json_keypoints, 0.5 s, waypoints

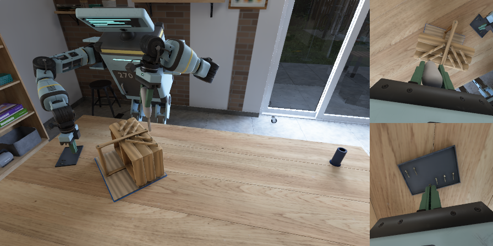R 569 -152 804, 2 -6 -100, -95 -30 0, 2. L 566 267 1117, 19 -16 -97, -65 -76 0, 33. Base. Camera 1211 565 1468, -82 -18 -54, -21 98 0
{"right": {"points": [566.7, -145.5, 923.7, 579.7, -149.0, 803.9, 558.7, -155.6, 803.9]}, "left": {"points": [542.9, 286.1, 1233.2, 548.4, 246.5, 1117.0, 582.9, 286.8, 1117.0]}, "base": [0.0, 0.0, 0.000]}

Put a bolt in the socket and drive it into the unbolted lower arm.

{"right": {"points": [552.2, -117.2, 937.9, 556.0, -153.9, 823.1, 532.5, -148.4, 823.1]}, "left": {"points": [542.3, 286.2, 1234.2, 558.7, 259.1, 1118.0, 571.8, 274.4, 1118.0]}, "base": [0.0, 0.1, 0.000]}
